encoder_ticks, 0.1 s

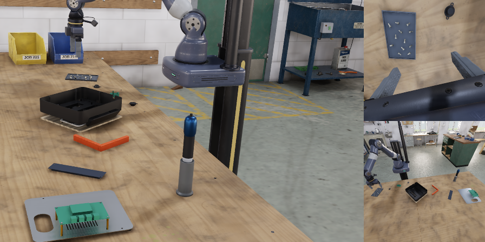R joints 28 50 73 0 57 -27, 527 -244 144, 0 0 -100, 0 100 0, 103. Torso joints 528. Base. Camera 1054 2047 664, -41 -85 -33, -91 40 8
2361,2622,2878,2046,2691,1735,103,528,0,0,2048

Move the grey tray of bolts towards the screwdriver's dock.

2420,2623,2898,2045,2672,1809,103,528,0,0,2048
